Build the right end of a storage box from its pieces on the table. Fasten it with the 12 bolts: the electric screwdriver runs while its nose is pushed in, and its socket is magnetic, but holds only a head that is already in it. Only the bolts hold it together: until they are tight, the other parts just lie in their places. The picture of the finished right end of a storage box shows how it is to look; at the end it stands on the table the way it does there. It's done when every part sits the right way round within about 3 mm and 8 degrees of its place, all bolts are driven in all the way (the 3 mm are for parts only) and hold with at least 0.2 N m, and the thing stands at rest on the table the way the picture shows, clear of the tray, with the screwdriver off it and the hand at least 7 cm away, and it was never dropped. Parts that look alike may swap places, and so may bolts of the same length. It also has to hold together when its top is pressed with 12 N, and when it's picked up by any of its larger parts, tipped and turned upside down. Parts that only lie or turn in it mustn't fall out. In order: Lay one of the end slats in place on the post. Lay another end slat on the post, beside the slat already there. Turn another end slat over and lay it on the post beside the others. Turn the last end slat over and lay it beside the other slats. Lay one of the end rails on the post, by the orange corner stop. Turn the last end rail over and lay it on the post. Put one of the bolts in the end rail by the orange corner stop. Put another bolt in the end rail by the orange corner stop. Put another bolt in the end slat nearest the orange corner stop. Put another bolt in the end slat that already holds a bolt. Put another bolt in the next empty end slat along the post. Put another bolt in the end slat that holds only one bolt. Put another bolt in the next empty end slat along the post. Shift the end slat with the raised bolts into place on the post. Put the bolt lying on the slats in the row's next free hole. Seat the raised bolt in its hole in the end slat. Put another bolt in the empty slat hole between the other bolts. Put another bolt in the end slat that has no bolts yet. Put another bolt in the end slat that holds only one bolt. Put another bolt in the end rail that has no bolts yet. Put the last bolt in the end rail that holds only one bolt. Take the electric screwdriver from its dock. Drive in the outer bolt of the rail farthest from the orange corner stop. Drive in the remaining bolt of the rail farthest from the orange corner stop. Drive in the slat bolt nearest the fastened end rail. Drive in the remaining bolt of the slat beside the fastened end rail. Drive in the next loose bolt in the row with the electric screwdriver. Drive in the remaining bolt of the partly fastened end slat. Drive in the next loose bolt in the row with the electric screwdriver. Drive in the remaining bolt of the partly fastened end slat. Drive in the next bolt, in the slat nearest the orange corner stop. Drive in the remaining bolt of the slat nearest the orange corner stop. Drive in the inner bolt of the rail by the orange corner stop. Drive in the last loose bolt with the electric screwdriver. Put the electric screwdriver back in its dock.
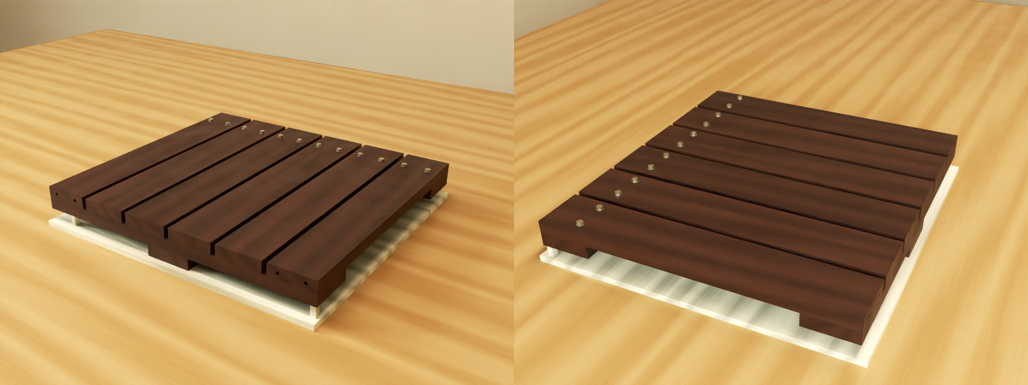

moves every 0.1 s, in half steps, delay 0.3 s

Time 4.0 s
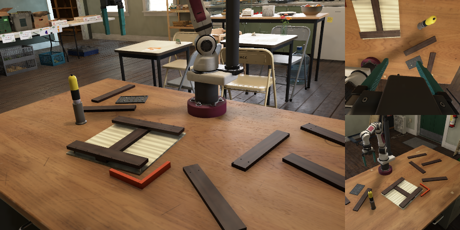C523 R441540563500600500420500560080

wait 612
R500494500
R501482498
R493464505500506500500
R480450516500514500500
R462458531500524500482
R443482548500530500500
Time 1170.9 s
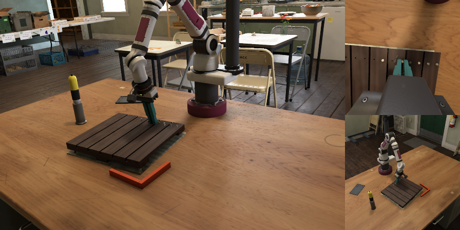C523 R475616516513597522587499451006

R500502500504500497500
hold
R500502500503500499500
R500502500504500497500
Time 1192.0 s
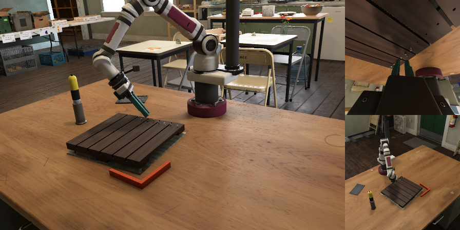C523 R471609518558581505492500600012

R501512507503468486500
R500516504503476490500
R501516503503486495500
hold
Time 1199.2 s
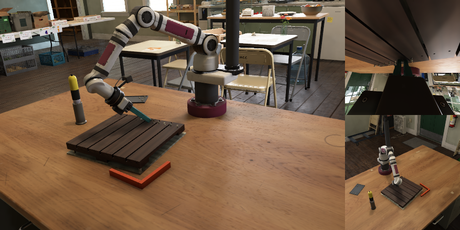C523 R471616520563571531456500590006

hold
hold
hold
hold
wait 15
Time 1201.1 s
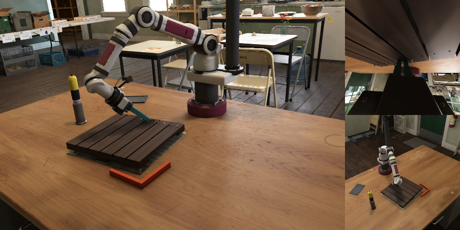C523 R471616520563571531456500590006

hold
hold
hold
hold
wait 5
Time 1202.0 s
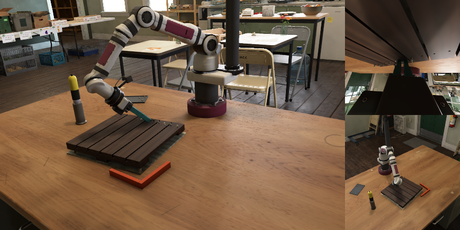C523 R471616520563571531456500590006

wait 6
R500496500499502502500
R500486500497506505500
R499482497494512515500
R497482496490518522500
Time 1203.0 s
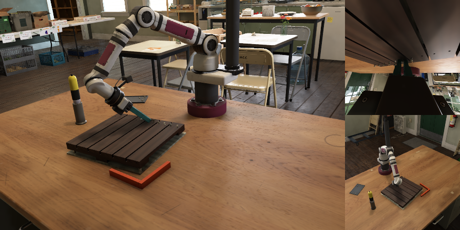C523 R471616520563571531457500590006

R496486495487522527500
R494488494488524530500
R492488493490526531500
R490488494492526530500
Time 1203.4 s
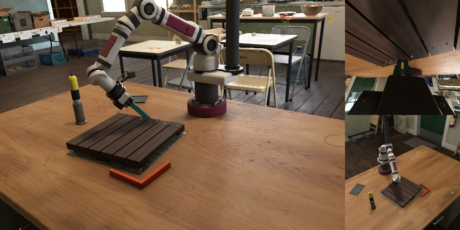C523 R470612519557580521465500594006

R489488496492524530500
R487488495494524531500
R486486497496524532500
R485486498497524530500
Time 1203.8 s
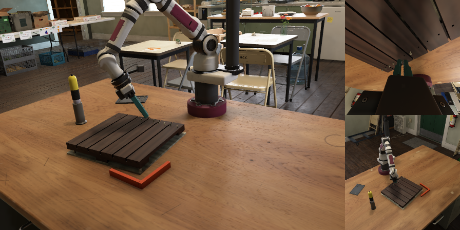C523 R469610518540591506483501599006

R485488498499524531500
R484488500499524531500
R482488504500524532500
R483490506501524531500
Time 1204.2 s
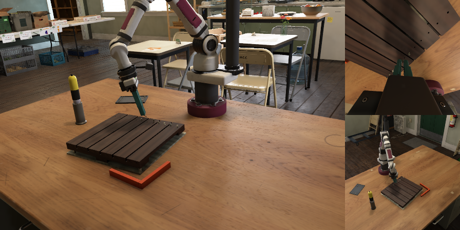C523 R466607518519598498500503600006

R484496507504524530500
R486500508505522528500
R490502510504520525500
R492502510503518523500
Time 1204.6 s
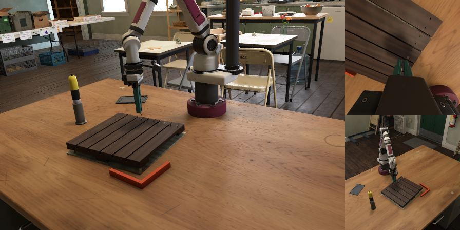C523 R462605518496600497516504599006

R493502508505518519500
R495504509506516517500
R498506508505516516500
R498506508504516518500
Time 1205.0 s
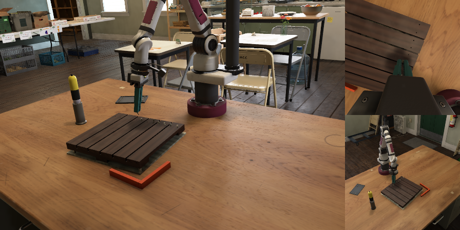C523 R460606520479598501529505596006

R498506508505516519500
R495506509507516520500
R495506509511520522500
R497508510511524525500
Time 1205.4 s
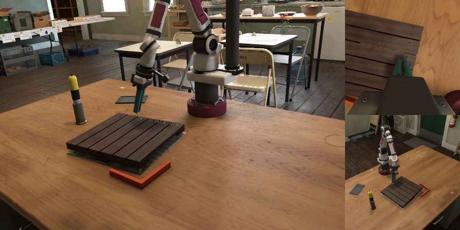C523 R460607522468594508539505592006

R496508507514526528500
R496510507514524528500
R496514507511520522500
R497518505507512513500
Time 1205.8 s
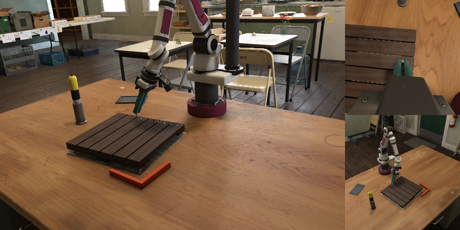C523 R459608524455587521551506586006

R499516502503506506500
hold
hold
hold
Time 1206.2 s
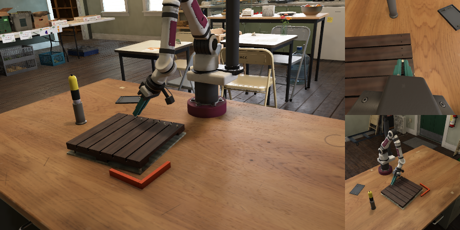C523 R458612525447578533560507580006

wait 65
R502502501
R502506501
R500506500
R498506499
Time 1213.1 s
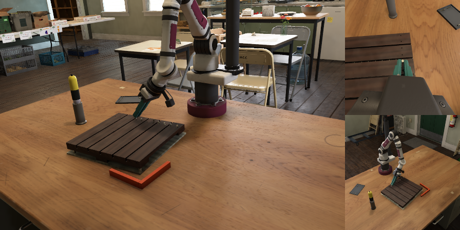C523 R458612525447578533560508579006

hold
R498502499
R497500501
R498500503
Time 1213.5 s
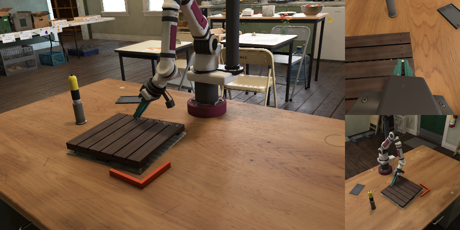C523 R458613525447578533560508579006

R501500503
R503500502
hold
R501502498
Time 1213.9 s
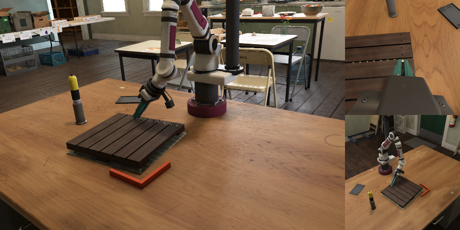C523 R458613525447578533560508580006

hold
R498502499
hold
hold
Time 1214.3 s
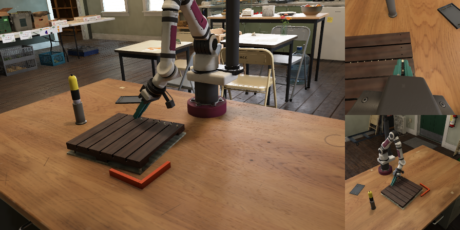C523 R458614525447578533560508579006

hold
hold
hold
hold
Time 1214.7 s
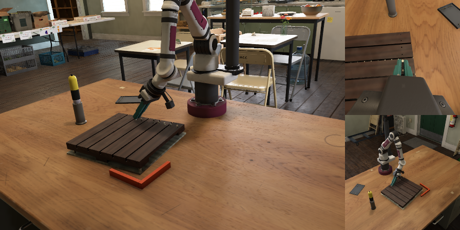C523 R458614525447578533560508579006

R500502500
hold
R500502500502500501514
R502502501502500501506
hold
R500500500
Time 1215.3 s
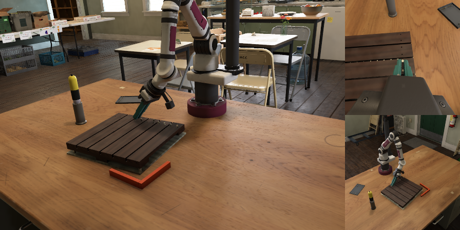C523 R458614525447578533560508579006

hold
hold
hold
hold
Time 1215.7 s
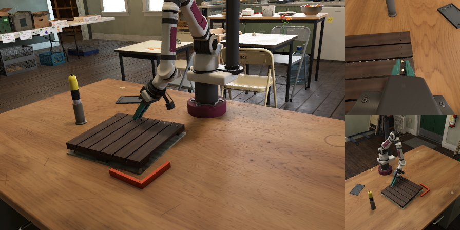C523 R458614525446578533560507579012

hold
hold
hold
hold
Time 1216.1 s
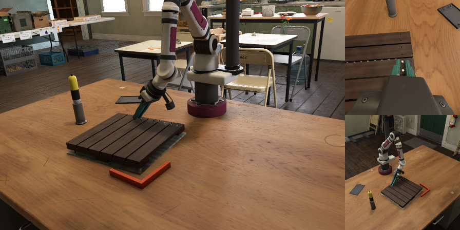C523 R458614525446578533560507579012

hold
hold
hold
hold
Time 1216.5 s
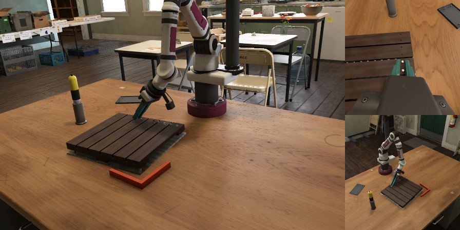C523 R458614525446578533560507579012

hold
hold
hold
hold
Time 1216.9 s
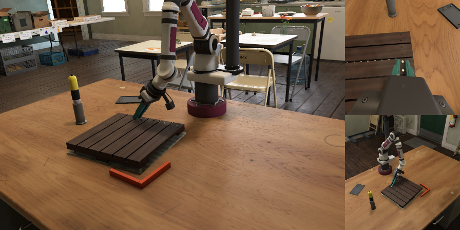C523 R458614525446578533560507579012

hold
hold
hold
hold
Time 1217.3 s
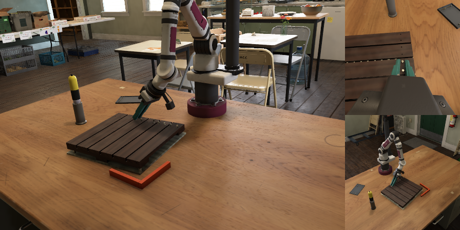C523 R458614525446578533560507579012

hold
hold
hold
hold
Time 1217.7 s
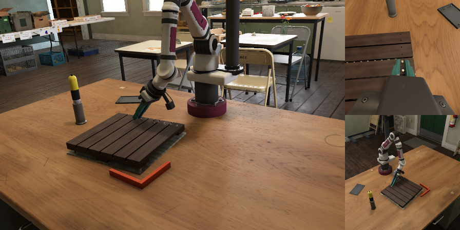C523 R458614525446578533560507579012

hold
hold
hold
hold
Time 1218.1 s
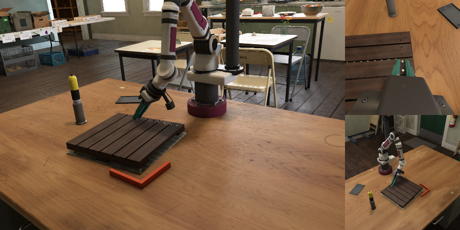C523 R458614525446578533560507579012

hold
hold
hold
hold
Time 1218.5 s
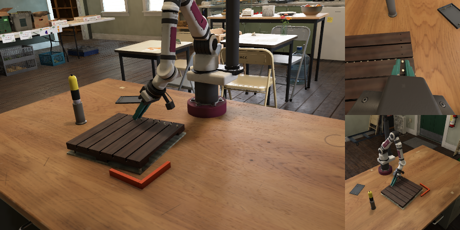C523 R458614525446578533560507579012

hold
hold
hold
hold
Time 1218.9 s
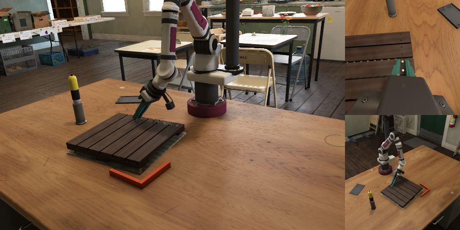C523 R458614525446578533560507579012

hold
hold
hold
hold
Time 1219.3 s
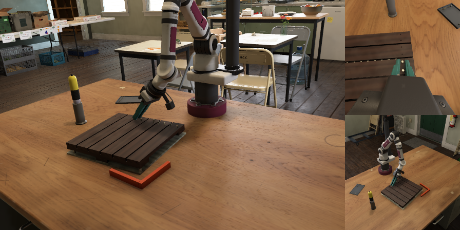C523 R458614525446578533560507579012

hold
hold
hold
hold
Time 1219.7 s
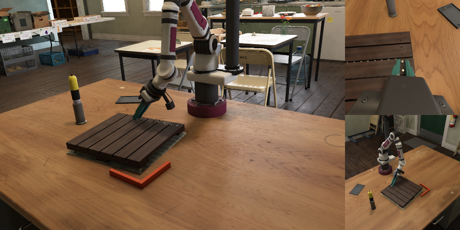C523 R458614525446578533560507579012

hold
hold
hold
hold
